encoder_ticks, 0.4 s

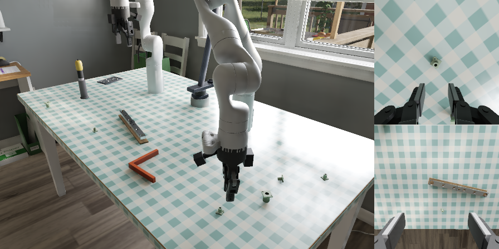R joints 17 9 -23 88 4 83 140, 359 -112 1117, 0 0 -100, 0 100 0, 85. L joints -16 48 35 85 -30 57 98, 497 643 844, -1 0 -100, -64 -76 0, 34. Camera 981 1032 1339, -59 -68 -44, -76 65 -1
2237,2151,1787,3052,2088,2996,3645,85,1866,2590,2443,3016,1709,2696,3168,34

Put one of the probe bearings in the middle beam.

2237,2151,1787,3052,2088,2997,3645,85,1867,2590,2440,3023,1707,2685,3172,34
